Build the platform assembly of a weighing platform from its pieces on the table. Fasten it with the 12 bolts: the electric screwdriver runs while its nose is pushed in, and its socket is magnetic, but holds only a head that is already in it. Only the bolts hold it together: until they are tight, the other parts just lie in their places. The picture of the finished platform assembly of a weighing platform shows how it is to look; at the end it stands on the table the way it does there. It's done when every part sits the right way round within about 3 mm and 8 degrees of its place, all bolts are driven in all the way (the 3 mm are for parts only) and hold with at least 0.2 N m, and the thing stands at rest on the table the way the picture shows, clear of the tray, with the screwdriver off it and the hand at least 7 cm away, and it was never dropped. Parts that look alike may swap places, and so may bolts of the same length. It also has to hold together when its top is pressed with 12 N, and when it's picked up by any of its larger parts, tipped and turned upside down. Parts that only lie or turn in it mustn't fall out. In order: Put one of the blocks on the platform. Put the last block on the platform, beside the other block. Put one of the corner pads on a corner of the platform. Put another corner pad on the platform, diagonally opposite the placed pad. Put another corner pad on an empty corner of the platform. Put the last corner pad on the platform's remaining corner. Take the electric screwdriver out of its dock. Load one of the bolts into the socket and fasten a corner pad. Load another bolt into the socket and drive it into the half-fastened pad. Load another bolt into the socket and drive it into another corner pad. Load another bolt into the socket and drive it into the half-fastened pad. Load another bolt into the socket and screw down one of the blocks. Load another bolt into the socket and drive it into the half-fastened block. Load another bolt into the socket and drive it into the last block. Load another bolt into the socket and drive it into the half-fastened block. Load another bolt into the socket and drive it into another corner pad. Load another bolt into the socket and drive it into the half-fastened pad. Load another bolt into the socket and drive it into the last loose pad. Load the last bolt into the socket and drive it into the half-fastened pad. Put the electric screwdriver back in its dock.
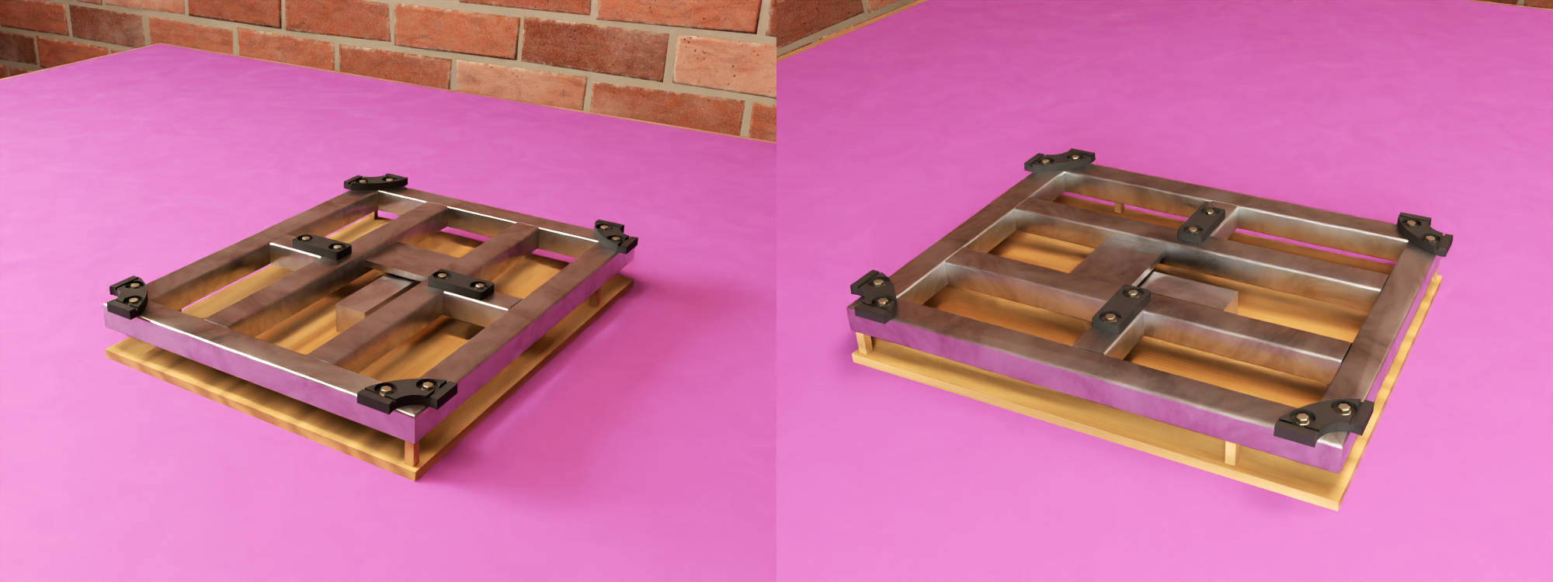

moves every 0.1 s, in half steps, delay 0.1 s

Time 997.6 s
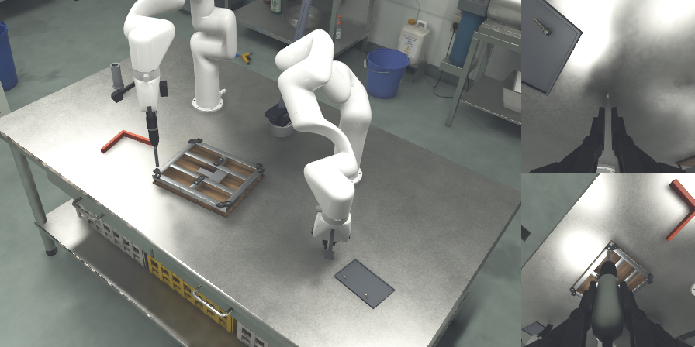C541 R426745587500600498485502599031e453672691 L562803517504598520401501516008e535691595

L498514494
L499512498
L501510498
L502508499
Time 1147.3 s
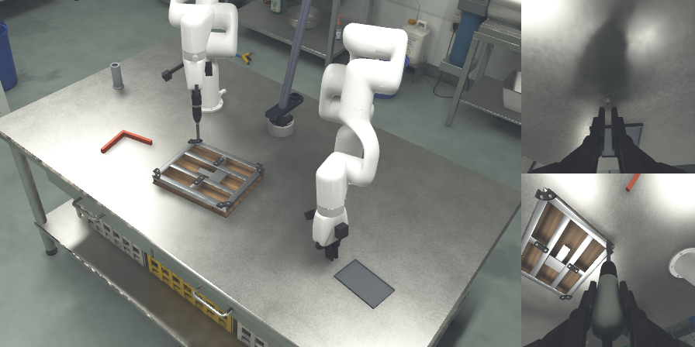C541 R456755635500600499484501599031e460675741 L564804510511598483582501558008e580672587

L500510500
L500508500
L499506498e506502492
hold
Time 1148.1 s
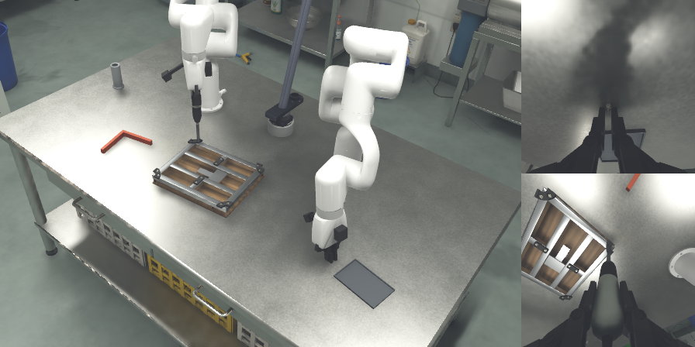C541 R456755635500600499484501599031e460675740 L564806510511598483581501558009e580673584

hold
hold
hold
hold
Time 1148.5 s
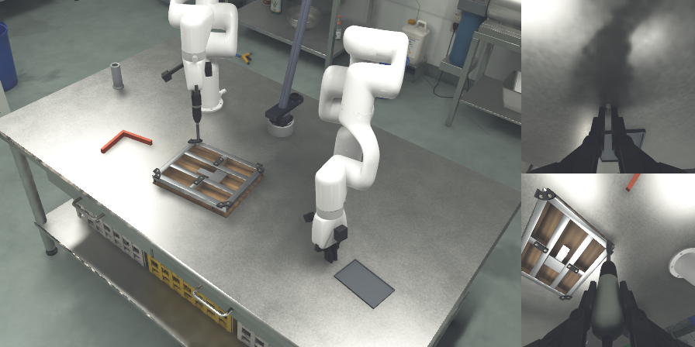C541 R456755635500600499484501599031e460675740 L564806510511598483581501558009e580673584

R501516504498502501500
hold
hold
hold
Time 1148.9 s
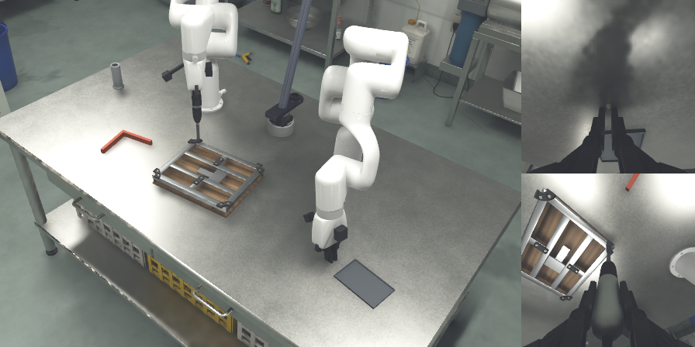C541 R456756635500600499485501599031e460675741 L564806510511598483581501558009e580673584

hold
hold
hold
hold
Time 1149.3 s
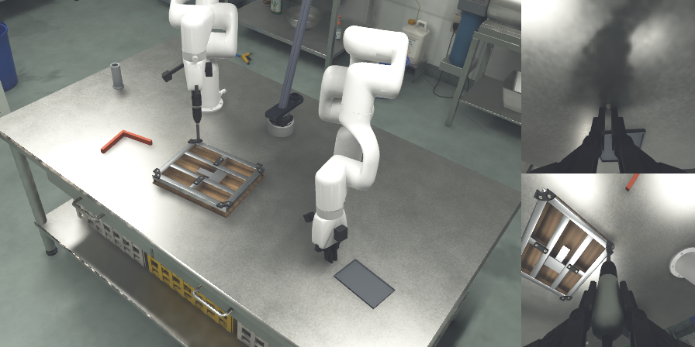C541 R456756635500600499485501599031e460675741 L564806510511598483581501558009e580673584

hold
hold
hold
hold
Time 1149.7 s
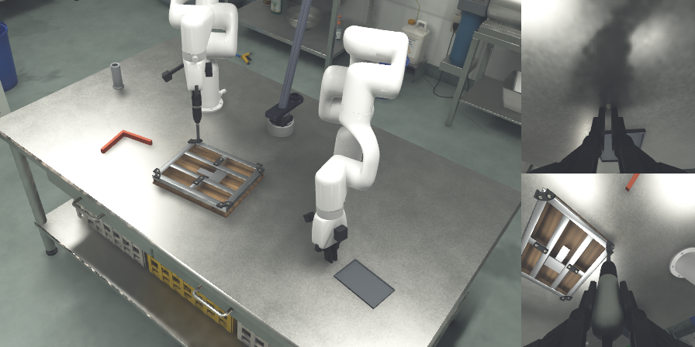C541 R456756635500600499485501599031e460675741 L564806510511598483581501558009e580673584

hold
R499514502
hold
hold
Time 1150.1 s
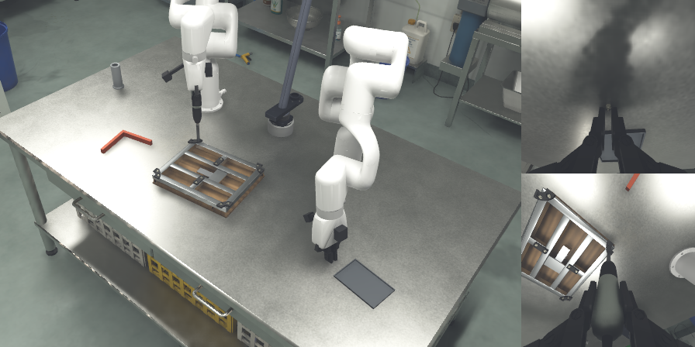C541 R456756635500600499485501599031e460675741 L564806510511598483581501558009e580673584

hold
hold
hold
hold
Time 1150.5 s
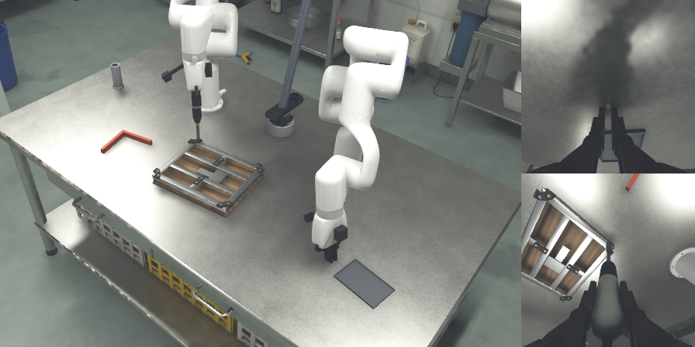C541 R456756635500600499485501599031e460675741 L564806510511598483581501558009e580673584

hold
R501512502
hold
hold
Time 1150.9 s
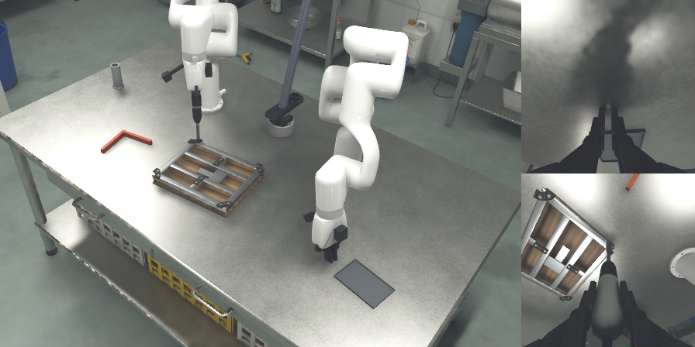C541 R456756635500600499485501599031e460675741 L564806510511598483581501558009e580673584

hold
R501514502
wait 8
L500506500
L500508500
hold
L500508500500500500491
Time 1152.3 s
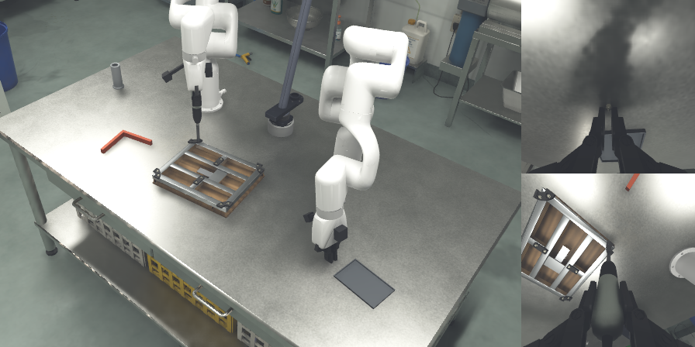C541 R456756635500600499485501599031e460675740 L564806509511598483581501558009e580673584

hold
hold
hold
hold
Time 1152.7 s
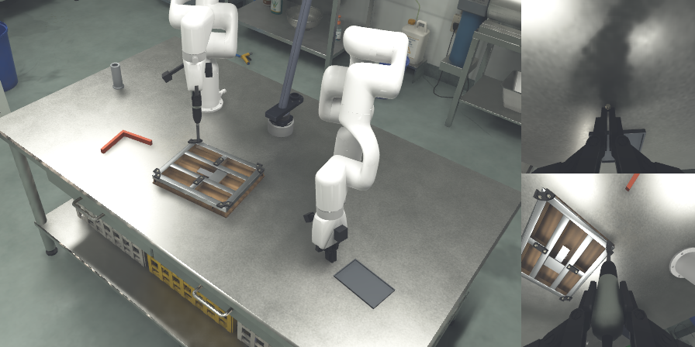C541 R456756635500600499485501599031e460675740 L564807509511598483581501558002e580673584

hold
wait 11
R501512502 L500504500
R501508502 L500498500
R501500504 L499486502501500502500
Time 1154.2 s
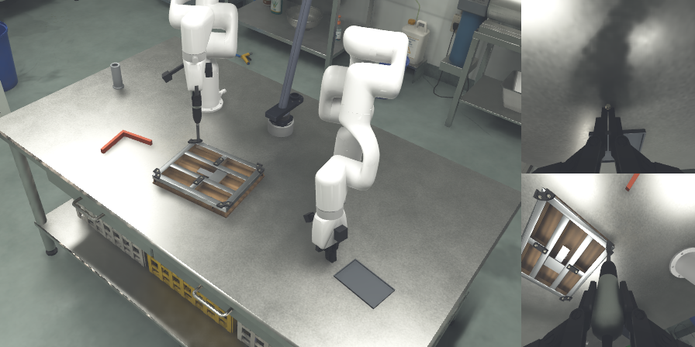C541 R456756635500600499485501599031e460675740 L564807509511598483581501558002e580673584

R499490504 L494472508503500503500
R501480502 L480466520511498512500
R501464502 L462468537522496519500
R500454500e493502504 L445470550530494527500
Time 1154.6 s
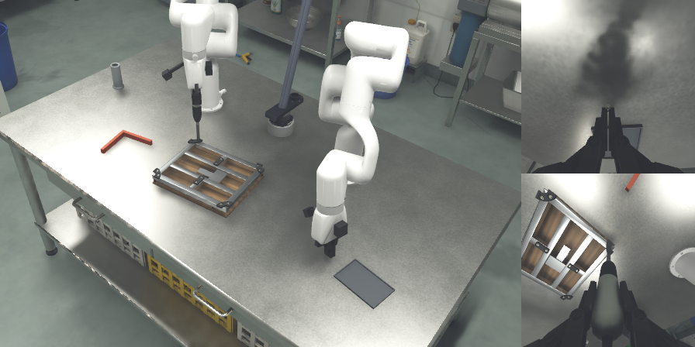C541 R456754636500600498485502599031e461676742 L562802512507599487581502559002e582671589

R498460501 L433476561535494532500
R499472498 L426480567539496537500
R499480498 L421480570541496539500
R500492500 L422486572543494538500
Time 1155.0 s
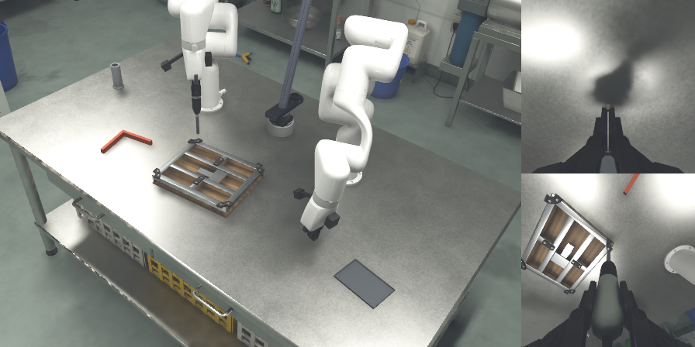C541 R456746636500600498485502599031e460676743 L549796524484598510577506563002e582670595

L424490572543494538500
R500498500 L426498571545494538500
L428504566544494536500
L427512569544496536500
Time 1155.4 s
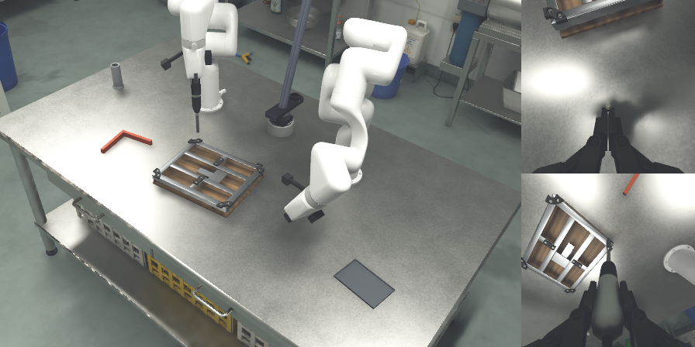C541 R456745636500600499485501599031e460676743 L532794539458583537573507568002e580671590

L426514567544496536500
L435518560542496533500
L447516549534496526500
L463512534523498519500
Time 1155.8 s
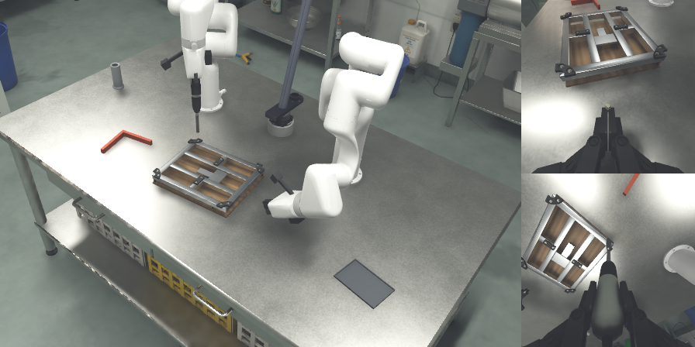C541 R456745636500600498485502599031e460676743 L517797553439554558570502572002e576677575

L478506520515500511500
L493504506
hold
hold
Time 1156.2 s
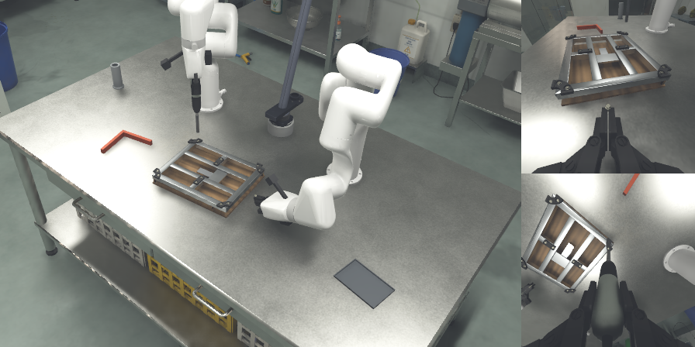C541 R456745636500600499485501599031e460676743 L511798558434540563569500572002e574682567

L501500502500500500500
hold
L500500500
hold
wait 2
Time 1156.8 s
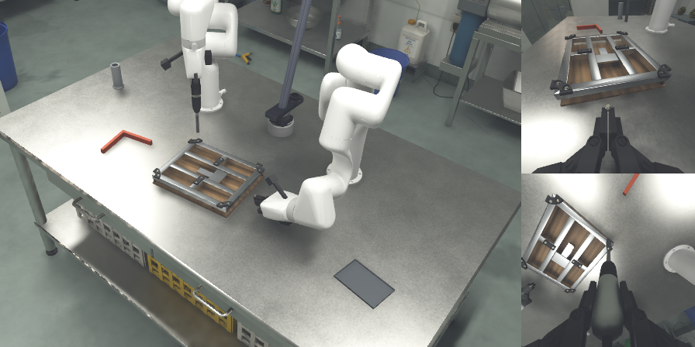C541 R456745636500600499485501599031e460676743 L511799559434540563569500572002e574682567

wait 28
R504496493500498500500
R512496484500496500500
R525492469500492500500
R537488451500486500500
R545488436500484500500
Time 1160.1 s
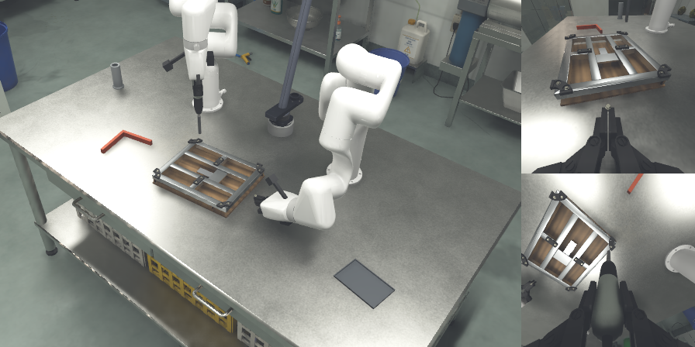C541 R458745632500600499482502598031e459675739 L511799559434540563569500572002e574682567

R548490430500484500500
R553490424500482500500
R553492426498480501500
R556492428498480501500
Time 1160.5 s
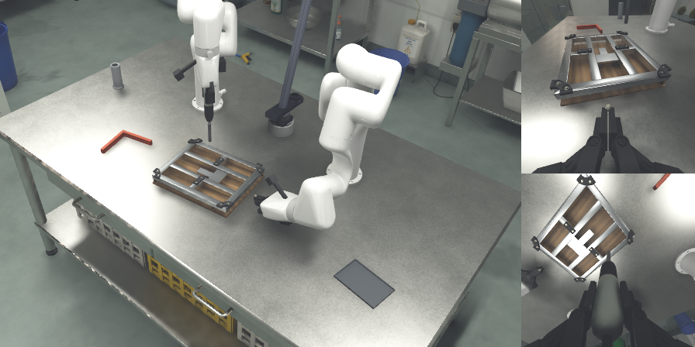C541 R469742617500600499470501595031e459670723 L511799559434540563569500572002e574682567

R554494428498482501500
R554494428499482498500
R554496428499482498500
R553498426498482501500
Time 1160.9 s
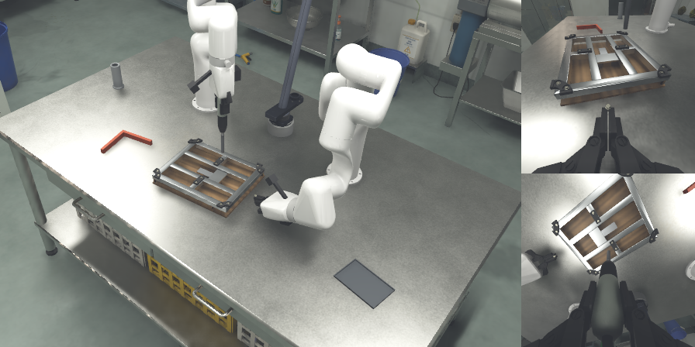C541 R481741601501600499456501590031e461669706 L511799559434540563569500572002e574682567

R553502426498482501500
R553506426500482500500
R553506426500480500500
R554508428500480500500
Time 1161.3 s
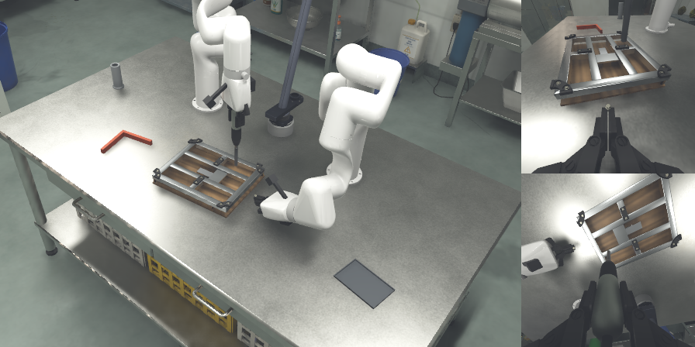C541 R493742585501600499444501583031e463673688 L511799559434540563569500572002e574682567

R551504425498482499500
R550506429498484499500
R547508434498484501500
R533506452498488501500
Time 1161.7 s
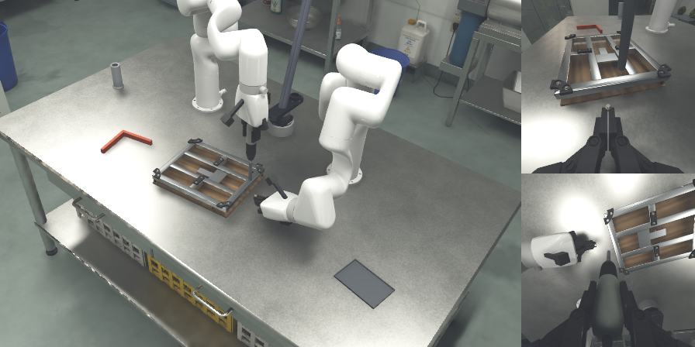C541 R504744570501600500433501574031e468682670 L511799559434540563569500572002e574682567

R520502474499494498500
R507494486498498499500
R503498495
hold
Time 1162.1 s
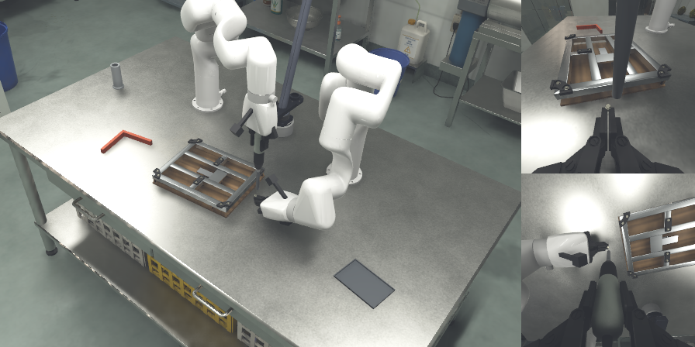C541 R509745563501600499429501570031e471689662 L511799559434540563569500572002e574682567

R500498500
hold
hold
hold
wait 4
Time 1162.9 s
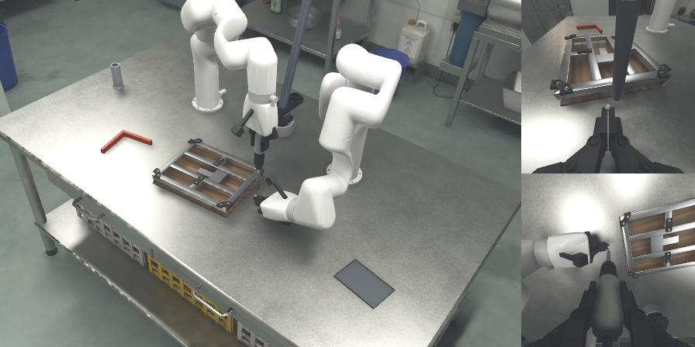C541 R509745562501600499429502570031e471689662 L511799559434540563569500572002e574682567

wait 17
R500498500500496500500
R498500499500486500500
R497504495500472500500
R494512491500452500500
R494514491500436500500
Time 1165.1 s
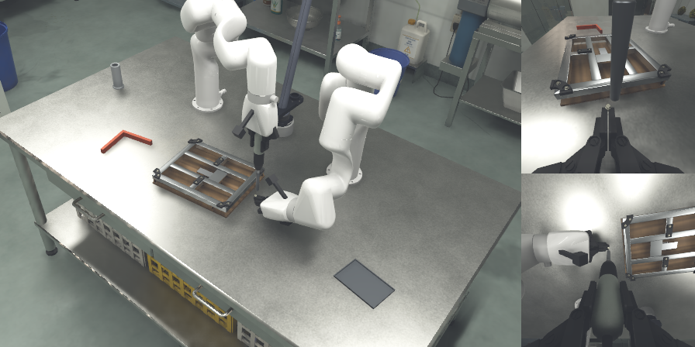C541 R509746562501600499421502562031e470690662 L511799559434540563569500572002e574682567

R492514494500432500500
R498510499500440500500
R500508500500456500500
R500504500500474500500
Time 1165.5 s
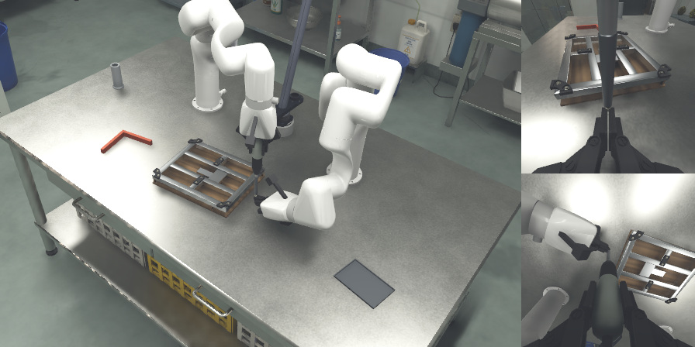C541 R508749560501600500402501519031e469691660 L511799559434540563569500572002e574682567

R500502500500486500500
R502500501500500500500
R500500500500526500500
R500498500500550500500 L500498500
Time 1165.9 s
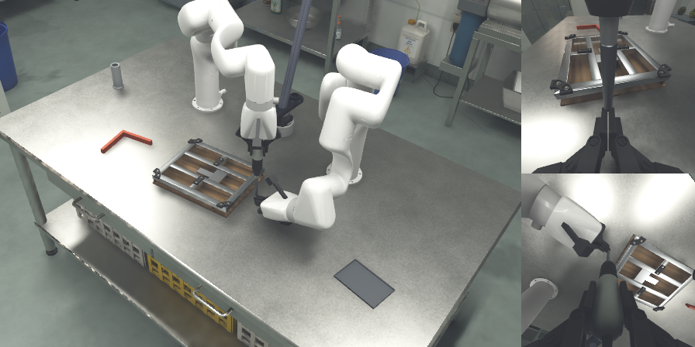C541 R508750560501600500400501507031e468691660 L511799559434540563569500572002e574682567

R501498502500558500500
R501498502500558500500
R498500501500558500500
R498500501500558500500
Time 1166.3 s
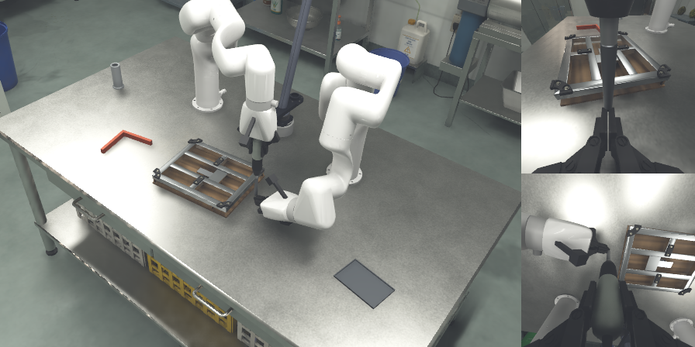C541 R508750561501600499411501546031e470690661 L511798559434540563569500572002e574681567

R498500501500560500500
R499500498500560500500
R499498498500560500500
R502498499500558500500
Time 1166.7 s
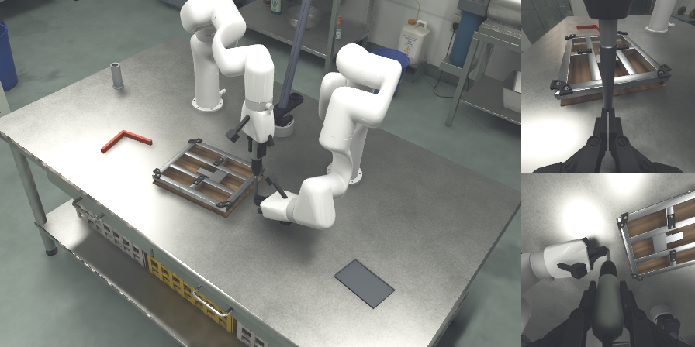C541 R507750561501600499441502580031e471690661 L511798559434540563569500572002e574681568

R501496502500558500500
R501498502500558500500
R500498500500560500500
R500498500500560500500
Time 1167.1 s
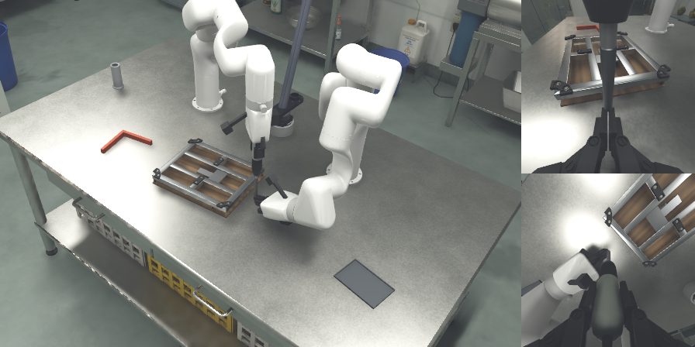C541 R507750561501600498481502598031e472689662 L511798559434540563569500572002e574681567

R500498500500560500500
R501498502500560500500
R500498500500558500500
R500498500500550500500
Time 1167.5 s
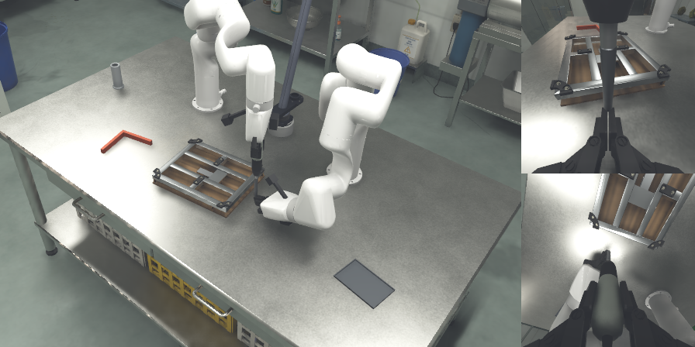C541 R507750561500600498526502596031e474689663 L511798559434540563569500572002e574681567

R500500500500520500500
R499500498500496500500
hold
R500500500500492500500
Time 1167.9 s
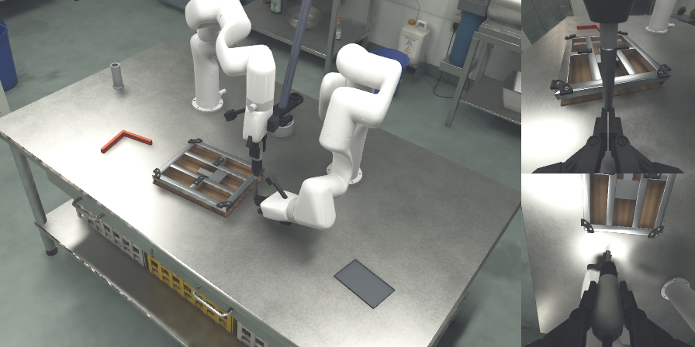C541 R508750561499600498544502590031e474690663 L511798558434540563569500572002e574681567

R500500500500480500500
R500500500500466500500
R500500500500460500500
R498500501500460500500
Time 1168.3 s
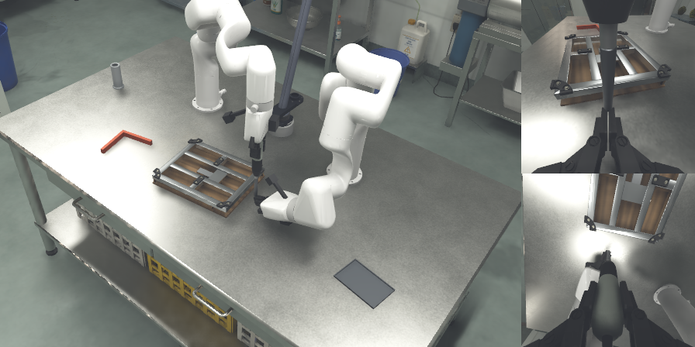C541 R508751561500600498530502595031e474690662 L511799559434541563569500572002e574681567

R500500500500460500500
R500500500500460500500
R500500500500460500500
R498500501500466500500
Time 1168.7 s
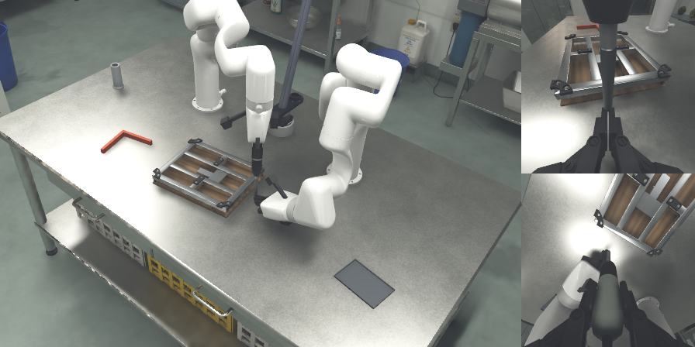C541 R507751561500600498500502600031e473690662 L511799559434541563569500572002e574681567

R498500501500488500500
R500502500500506500500
hold
hold
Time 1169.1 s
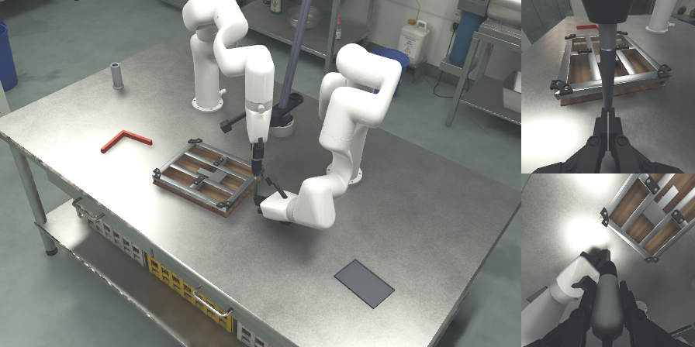C541 R507751561501600498488502599031e472690662 L511799559434541563569500572002e574681567

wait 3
L500500500500500500514
L500500500500500500508
hold
R500498500
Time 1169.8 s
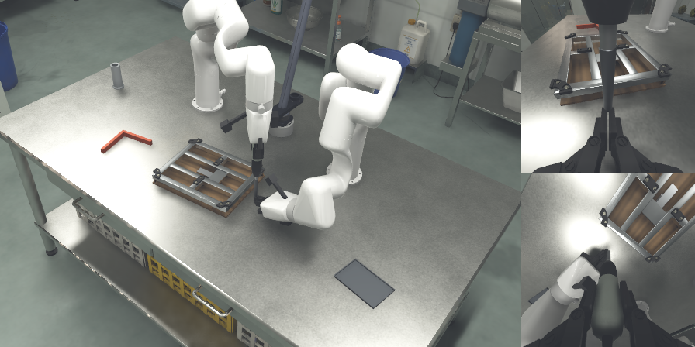C541 R507751561500600498489502599031e473690662 L511799559434541563569500572004e574681567

hold
hold
L501500498
R500492500 L508498492
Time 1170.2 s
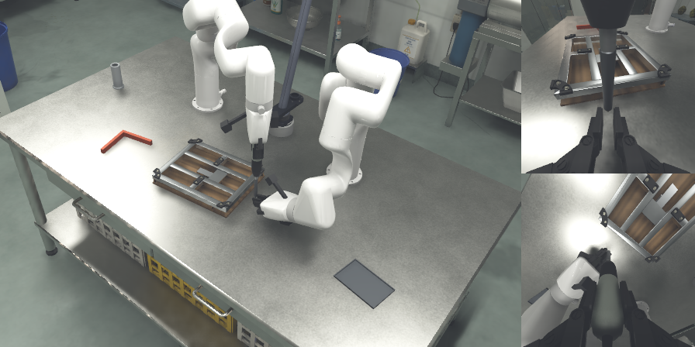C541 R507751561500600498489502599031e473690662 L511799559434541563569500572014e574681568

R500484500 L518496483
R502474499 L531492467
R502472499 L539490459
R500476500 L532494465
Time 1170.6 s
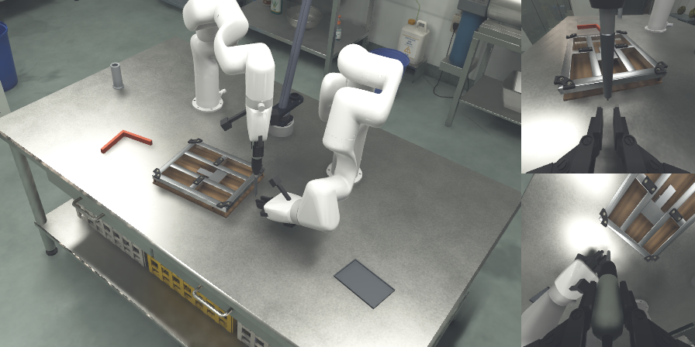C541 R507748561500600498489502599031e473690662 L515798555434541563569500572014e576682567

R500484500 L522496480
hold
L503500497
hold
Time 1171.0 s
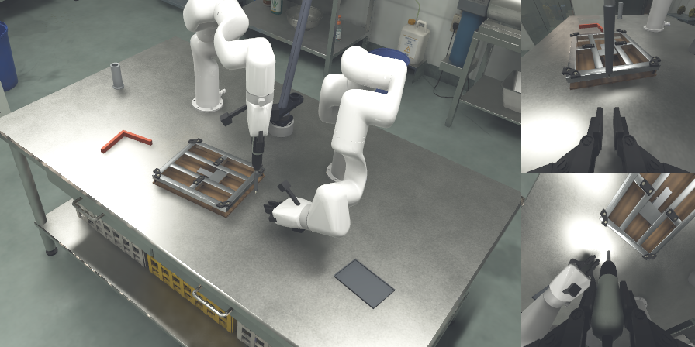C541 R507745561500600498489502599031e473690662 L520797549434541563569500572014e578682566

hold
hold
hold
hold
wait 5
